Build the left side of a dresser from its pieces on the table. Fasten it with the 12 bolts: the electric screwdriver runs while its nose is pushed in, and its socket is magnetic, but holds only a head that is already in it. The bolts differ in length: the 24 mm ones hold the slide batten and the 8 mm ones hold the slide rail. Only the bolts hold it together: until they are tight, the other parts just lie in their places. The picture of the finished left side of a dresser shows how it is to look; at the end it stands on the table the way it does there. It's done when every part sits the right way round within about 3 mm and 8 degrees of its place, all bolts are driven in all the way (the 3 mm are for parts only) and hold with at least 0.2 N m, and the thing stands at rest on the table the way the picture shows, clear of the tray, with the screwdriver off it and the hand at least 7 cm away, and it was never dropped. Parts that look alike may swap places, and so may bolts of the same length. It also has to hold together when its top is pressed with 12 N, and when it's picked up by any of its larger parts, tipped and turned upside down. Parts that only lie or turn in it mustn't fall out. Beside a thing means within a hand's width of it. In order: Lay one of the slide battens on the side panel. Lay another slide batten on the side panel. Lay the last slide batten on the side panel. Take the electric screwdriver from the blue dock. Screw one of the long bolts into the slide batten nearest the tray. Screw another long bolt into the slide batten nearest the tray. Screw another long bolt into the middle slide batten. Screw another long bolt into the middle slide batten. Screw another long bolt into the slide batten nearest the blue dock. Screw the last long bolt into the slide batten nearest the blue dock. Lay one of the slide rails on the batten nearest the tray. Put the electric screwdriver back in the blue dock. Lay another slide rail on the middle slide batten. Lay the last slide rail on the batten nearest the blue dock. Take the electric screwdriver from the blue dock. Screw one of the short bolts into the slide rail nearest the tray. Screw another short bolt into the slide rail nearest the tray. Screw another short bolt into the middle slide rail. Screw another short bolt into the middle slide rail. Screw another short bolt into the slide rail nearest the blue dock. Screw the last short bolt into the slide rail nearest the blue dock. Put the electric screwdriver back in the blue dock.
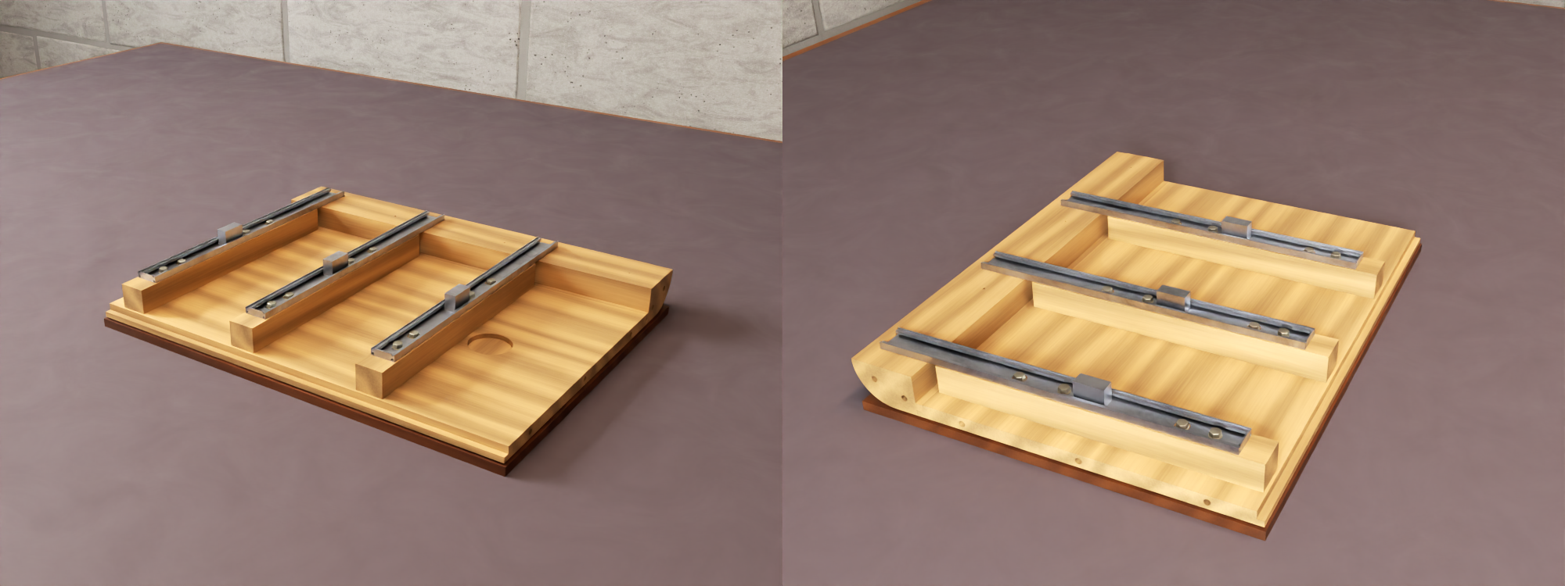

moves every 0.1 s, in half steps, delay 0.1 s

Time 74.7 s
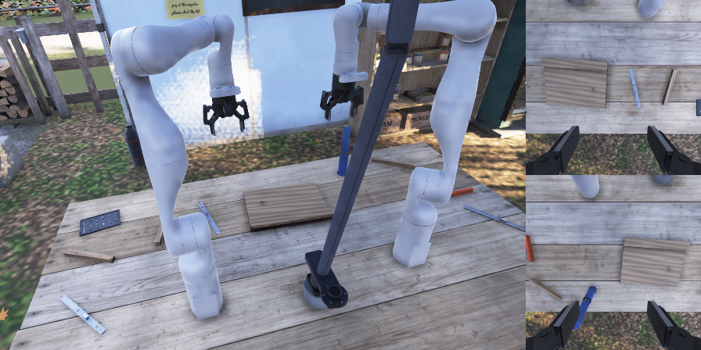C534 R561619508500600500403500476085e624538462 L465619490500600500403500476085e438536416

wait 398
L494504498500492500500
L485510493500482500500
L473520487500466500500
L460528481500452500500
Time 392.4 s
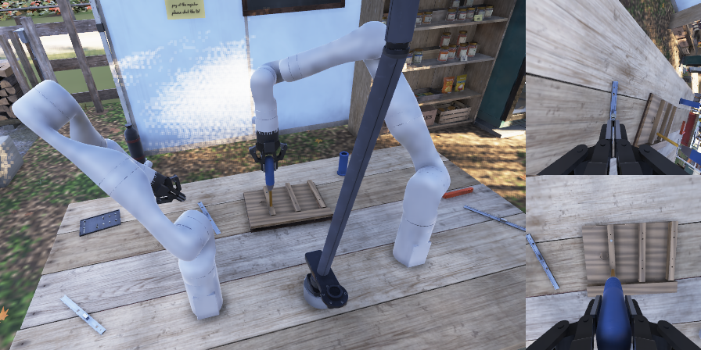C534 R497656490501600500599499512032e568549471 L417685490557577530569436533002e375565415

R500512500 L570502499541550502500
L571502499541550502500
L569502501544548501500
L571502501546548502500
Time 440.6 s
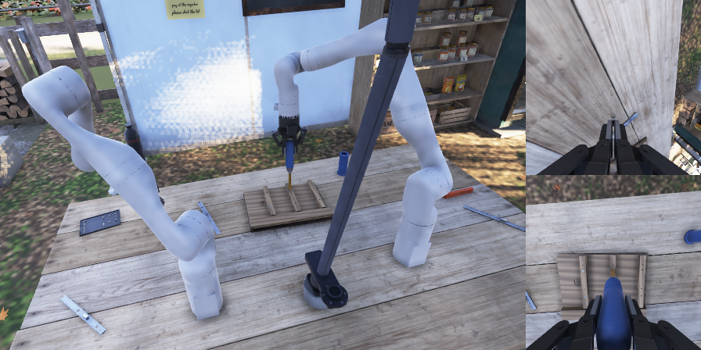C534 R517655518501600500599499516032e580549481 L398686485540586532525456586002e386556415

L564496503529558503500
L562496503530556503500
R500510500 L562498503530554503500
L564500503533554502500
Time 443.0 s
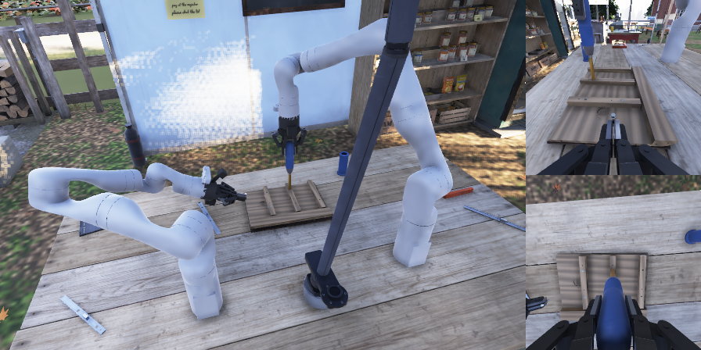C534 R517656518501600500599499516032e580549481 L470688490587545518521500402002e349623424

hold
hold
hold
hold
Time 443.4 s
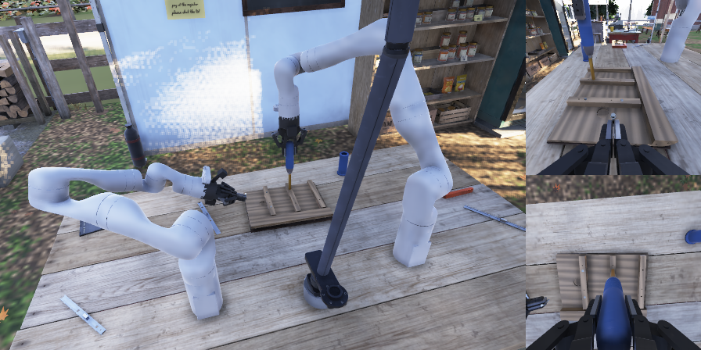C534 R517656518501600500599499516032e580549481 L470688490587545518521499402002e349622424

hold
hold
hold
hold
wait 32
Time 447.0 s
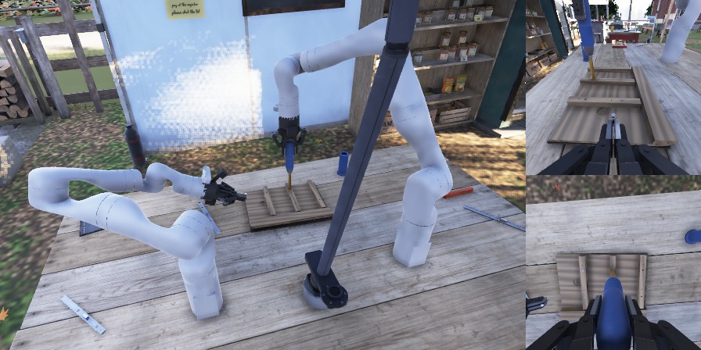C534 R517656518501600500599499516032e580549481 L470688490587545518521499402002e349622424

hold
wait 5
R501498498
R501482498
R503458497e513492493
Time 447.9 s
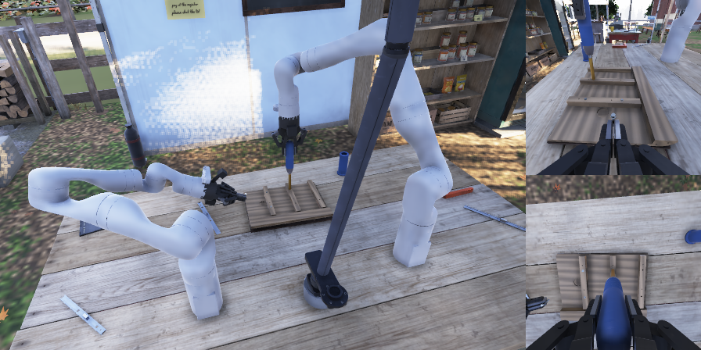C534 R517655518501600500599499516032e580548480 L470688490587545518521499402002e349622424

R503432499
R497428503
R499452502
R500474500
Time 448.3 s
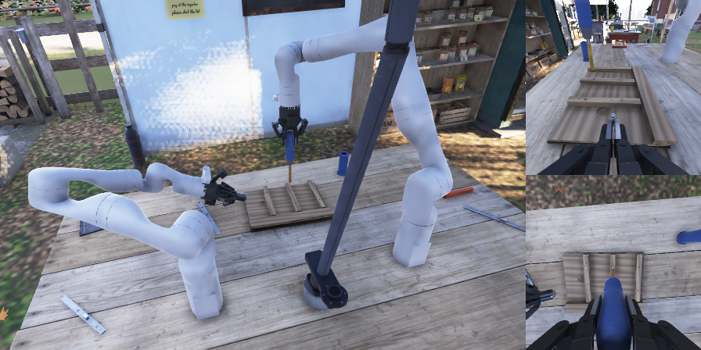C534 R518644517501600500599499516032e583547478 L470688490587545518521499402002e349622424

hold
hold
hold
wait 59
R492494498
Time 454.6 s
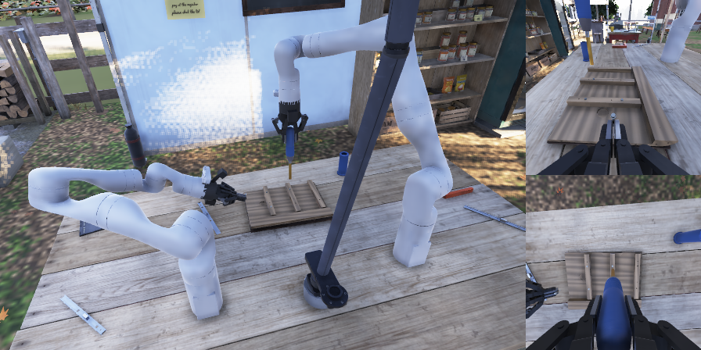C534 R518642517501600500599499516032e583546478 L470688490587545518521499402002e349622424

R484488491
R469480480500498500500
R451472468
R434464458500498500500
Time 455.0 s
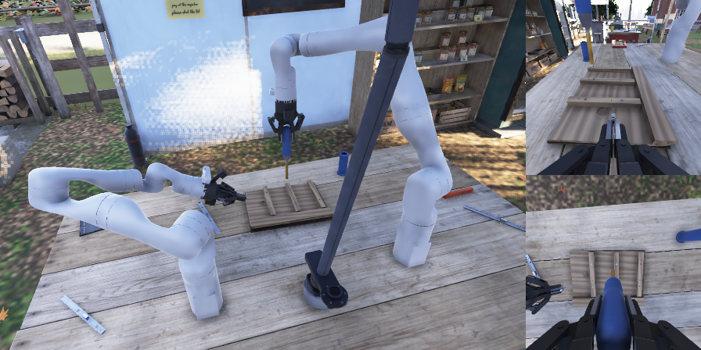C534 R511638513501600500599499517032e579547477 L470688490587545518521499402002e349622424

R425464453501496498500
R419466451
R417470451500498500500
R415474450499496502500
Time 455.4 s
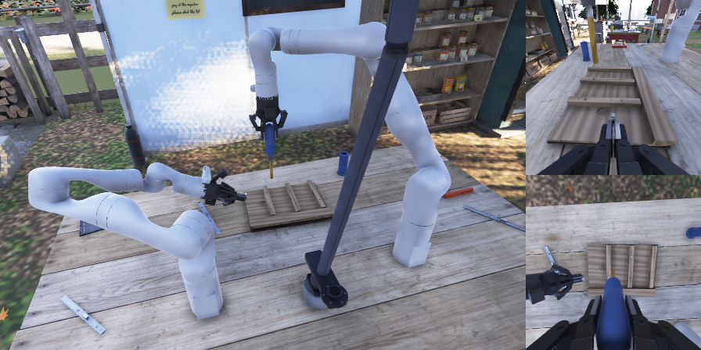C534 R494631503501600500598499519032e566551475 L470688490587546518521499402002e349622424

R414478452
R420484454
R430492457502498501500
R449506467
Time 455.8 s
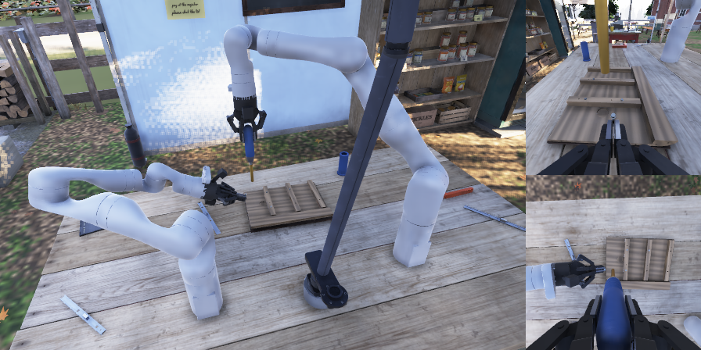C534 R477628493501600500598499521032e551559472 L470688490587545518521499402002e349622424

R472516481
R492516498
hold
R500498500
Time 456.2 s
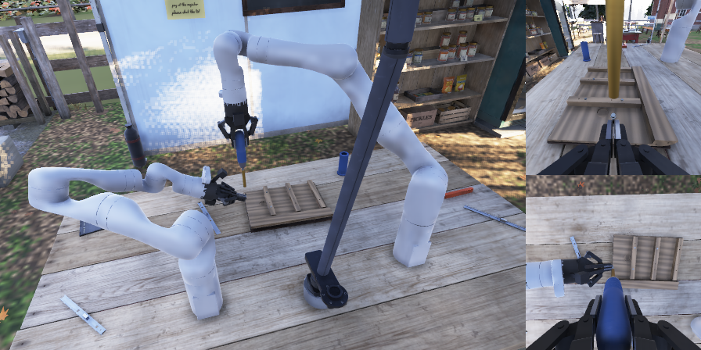C534 R474631491501600501598499521032e548561471 L470688490587545518521499402002e349622424

hold
hold
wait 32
R500508500
R500520500
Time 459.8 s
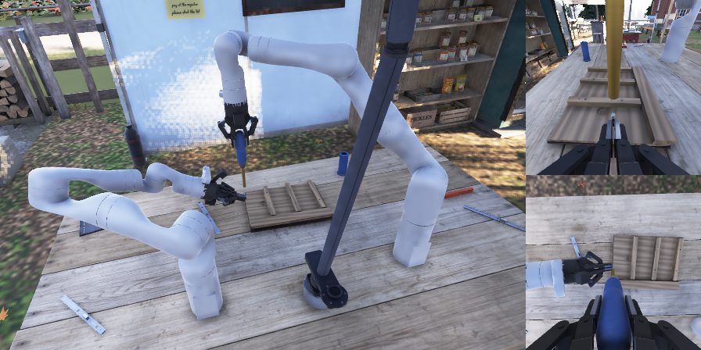C534 R473631491501600501598499521032e549560471 L470688490587545518521499402002e349622424

R502528501
R502528501e507502513
R502522501
R500516500
